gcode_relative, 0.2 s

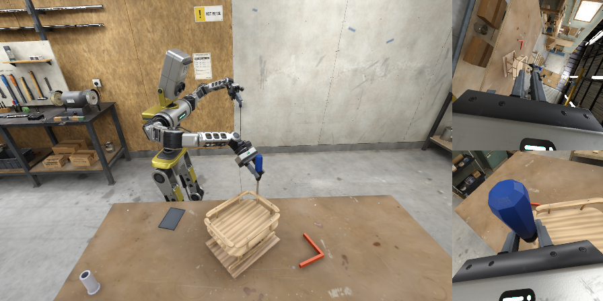R 637 -292 332, 70 -37 -61, -47 -88 0, 32. L 411 275 490, 59 -69 -42, 27 -32 91, 13. Base. Camera 739 -1111 944, -26 82 -51, 96 28 -4

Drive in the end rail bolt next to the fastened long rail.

T1 G91 G1 X0.0 Y0.6 Z-2.0 A0.0 B0.0 C0.0 S21.9
